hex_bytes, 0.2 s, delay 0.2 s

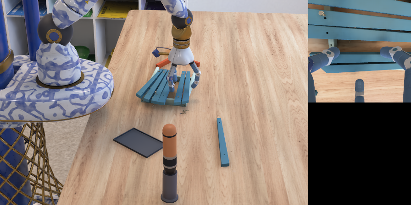R 95 844 1679, 0 100 0, 63 0 78, 80, tips 0 -48 147, 42 24 147, -41 24 146. Base. Camera 903, 0 48 88, 100 0 0

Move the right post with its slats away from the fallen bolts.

8008028128008008006FE800800800800800800800800800800800800
